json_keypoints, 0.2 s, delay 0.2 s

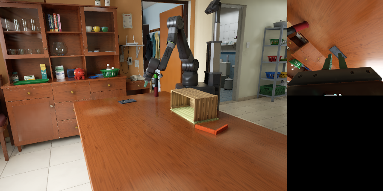R 492 166 933, 25 -53 -81, 29 84 -46, 20. Base. Camera 626 1699 1210, -7 -97 -23, -100 8 -3
{"arm": {"points": [461.9, 229.2, 1030.6, 485.7, 149.2, 942.1, 497.3, 182.9, 923.8]}, "base": [0.0, 0.0, 0.000]}

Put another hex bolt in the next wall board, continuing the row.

{"arm": {"points": [524.3, 189.5, 1006.3, 572.0, 103.2, 935.2, 589.5, 135.4, 919.0]}, "base": [-0.1, 0.0, 0.000]}
